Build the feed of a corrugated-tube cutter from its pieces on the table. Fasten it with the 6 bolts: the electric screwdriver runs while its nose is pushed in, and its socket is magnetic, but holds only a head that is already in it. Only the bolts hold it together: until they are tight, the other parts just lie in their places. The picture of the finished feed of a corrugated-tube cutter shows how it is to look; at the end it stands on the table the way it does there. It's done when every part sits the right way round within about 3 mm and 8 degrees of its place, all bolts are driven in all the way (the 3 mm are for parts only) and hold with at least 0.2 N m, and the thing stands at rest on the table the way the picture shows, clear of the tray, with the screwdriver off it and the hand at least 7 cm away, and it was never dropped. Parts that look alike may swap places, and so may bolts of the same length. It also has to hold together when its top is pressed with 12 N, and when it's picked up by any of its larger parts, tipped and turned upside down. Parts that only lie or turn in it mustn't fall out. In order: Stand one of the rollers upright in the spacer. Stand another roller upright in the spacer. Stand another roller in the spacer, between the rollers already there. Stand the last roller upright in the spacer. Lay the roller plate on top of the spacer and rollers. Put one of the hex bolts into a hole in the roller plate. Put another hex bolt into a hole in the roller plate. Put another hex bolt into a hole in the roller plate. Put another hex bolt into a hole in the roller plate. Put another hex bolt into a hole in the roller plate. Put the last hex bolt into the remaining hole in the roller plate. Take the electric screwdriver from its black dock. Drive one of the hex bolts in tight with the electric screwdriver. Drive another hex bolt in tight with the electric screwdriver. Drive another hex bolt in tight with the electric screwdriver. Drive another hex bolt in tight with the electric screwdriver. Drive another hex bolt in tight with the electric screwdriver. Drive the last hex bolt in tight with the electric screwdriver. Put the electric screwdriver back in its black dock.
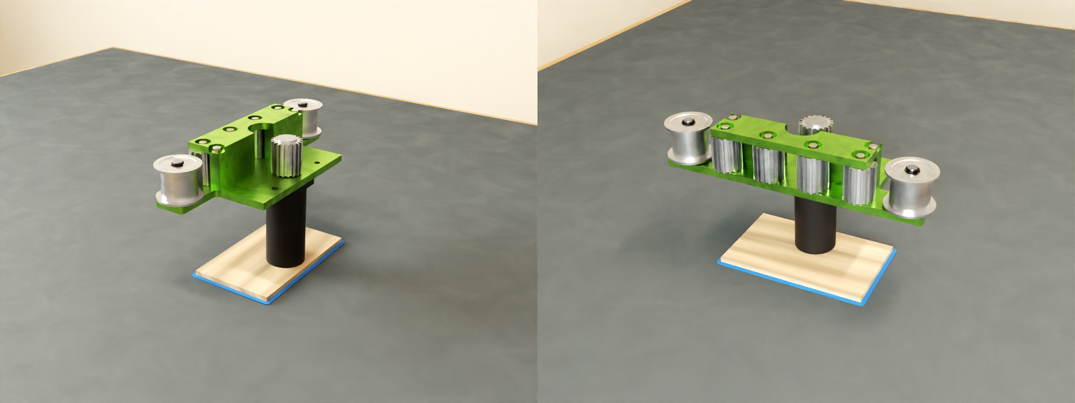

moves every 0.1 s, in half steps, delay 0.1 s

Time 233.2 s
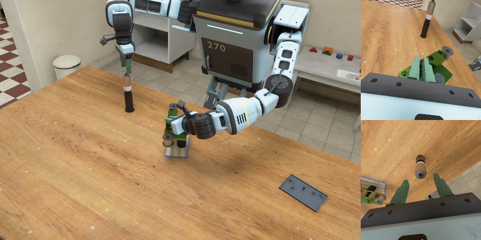C538 R443659547499600501454499589059e431602622 L491678479442542570577500563008e591639473

L499504502506500506500
L500502500510500506500
L501502498511500509500
L501502498512500510500
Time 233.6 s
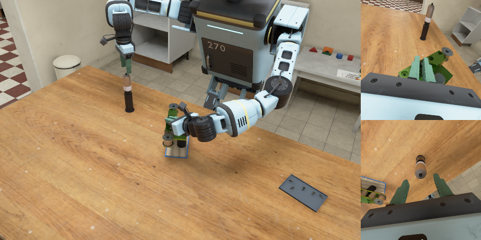C538 R443659547499600501454499589059e431602622 L492678479441535572577500564008e591643474

L501502498511500509500
hold
hold
hold
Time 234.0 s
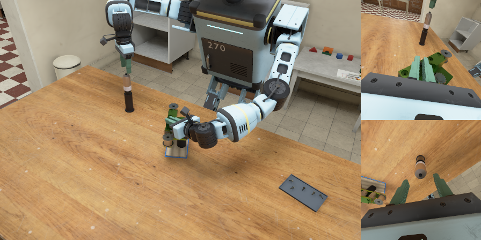C538 R443659547499600501454499589059e431602622 L492678479439527574577500564008e590645475

hold
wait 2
Le498534515
L500500500500500500514
L500498500502500501505
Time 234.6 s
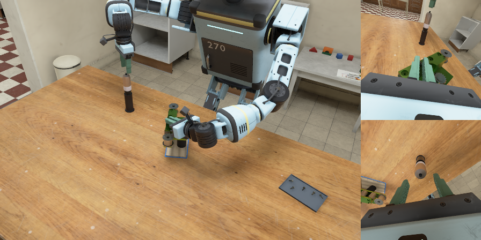C538 R443659547499600501454499589059e431602622 L492678478439528574577500564016e590649477

hold
L500498500500500500500
hold
hold
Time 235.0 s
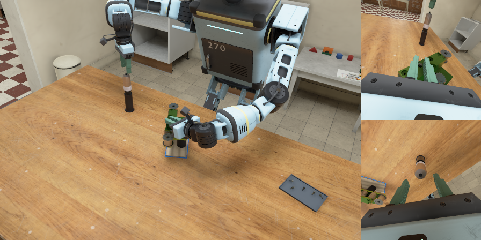C538 R443659547499600501454499589059e431602622 L492678478439527574577500563013e590649477

hold
hold
hold
hold
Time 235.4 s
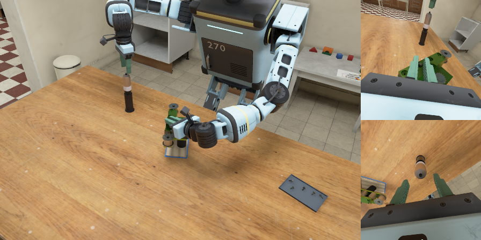C538 R443659547499600501454499589059e431602622 L492678478439527574577500563013e590649477

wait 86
L500498500501500498500
L503494499
L509488496503498492500
L520486494506494483505
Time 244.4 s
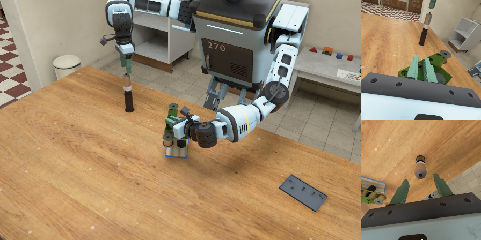C538 R443659547499600501454499589059e431602622 L492677478439528574577499564013e591648476

L534486488510488473500
L544488483515484465500
L557488477519478455500
L569492473521474447500
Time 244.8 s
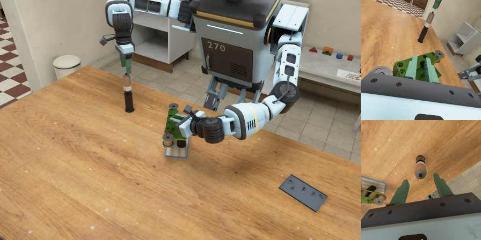C538 R443659547499600501454499589059e431602622 L500674476439535571568476570018e603644471

L581498469524470439500
L587504467525466438503
L588508466526462436500
L587512467527458439500
